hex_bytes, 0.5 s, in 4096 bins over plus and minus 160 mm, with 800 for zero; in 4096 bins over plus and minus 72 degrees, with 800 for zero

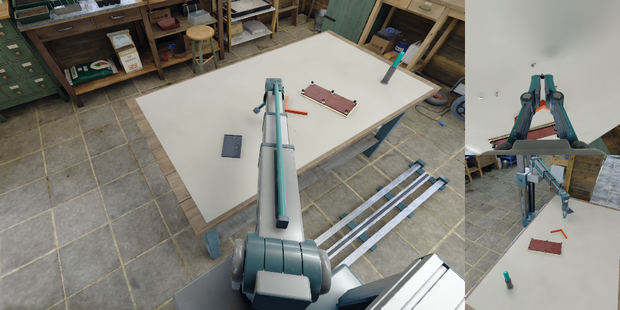R 199 831 915, 7 96 27, -61 -17 77, 6. Base. Camera 902, 0 79 61, 100 0 0

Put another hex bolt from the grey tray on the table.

4B28219F68BE93E931FFE800800800
